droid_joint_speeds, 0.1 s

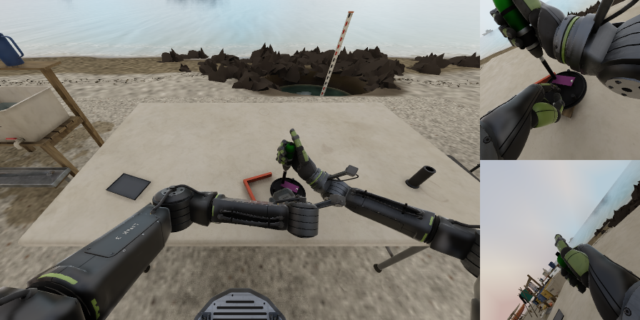R joints 48 57 -76 101 50 35 100, 489 -106 238, -2 98 22, 98 -3 22, 0, tips 65 97 76, 21 44 88, 6 32 77, -11 28 72, -28 44 78. L joints 60 -8 -90 95 20 -99 115, 392 -170 59, 7 -25 -97, -97 -26 -1, 0, tips 32 -78 94, 29 -112 120, 6 -40 64, -10 -38 59, -22 -38 55. Torso joints 380. Base. Head 0 45. Camera 104 -3 591, 71 0 -71, 0 -100 0

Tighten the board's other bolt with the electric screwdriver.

[0.01, 0.01, 0.01, 0.03, 0.01, -0.02, 0.00, 1.00, 0.000, 0.000, 0.000, -0.001, -0.005, 0.017, 0.000, 0.000, 0.000, 0.000, -0.010, 0.000, 0.001, 0.000, -0.010, 0.00, 0.00, 0.00, 0.00, 0.00, 0.00, 0.00, 0.99, 0.000, 0.000, 0.000, 0.000, 0.000, 0.000, 0.000, 0.000, 0.000, 0.000, 0.000, 0.000, 0.000, 0.000, 0.000, 0.000, 0.000, 0.000, 0.00, 0.00, 0.00]
